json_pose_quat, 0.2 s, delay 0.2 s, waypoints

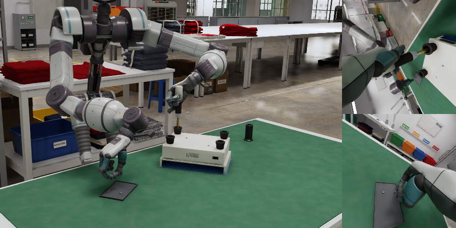R 893 -264 53, 10 -14 -99, 27 -95 16, 0, tips 24 50 133, 28 66 135, 9 54 85. L 681 124 252, 67 -59 -45, 72 66 22, 0, tips 85 -118 97, 31 -51 99, 7 -52 90. Base. Camera 2297 -789 715, -84 47 -26, 48 88 3
{"right": {"position": [0.893, -0.264, 0.053], "rotation": [0.075, 0.986, 0.140, 0.040], "gripper": 0.000, "thumb": [0.024, 0.050, 0.133], "index": [0.028, 0.066, 0.135], "middle": [0.009, 0.054, 0.085]}, "left": {"position": [0.681, 0.124, 0.252], "rotation": [0.509, 0.394, 0.755, -0.122], "gripper": 0.000, "thumb": [0.085, -0.118, 0.097], "index": [0.031, -0.051, 0.099], "middle": [0.007, -0.052, 0.090]}, "base": [0.000, 0.000, 0.000]}

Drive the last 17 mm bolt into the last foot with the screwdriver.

{"right": {"position": [0.874, -0.245, 0.061], "rotation": [0.175, 0.949, 0.259, 0.050], "gripper": 0.001, "index": [0.028, 0.065, 0.135]}, "left": {"position": [0.682, 0.124, 0.253], "rotation": [0.510, 0.391, 0.755, -0.129], "thumb": [0.083, -0.118, 0.098], "index": [0.031, -0.051, 0.093], "middle": [0.008, -0.053, 0.084]}}
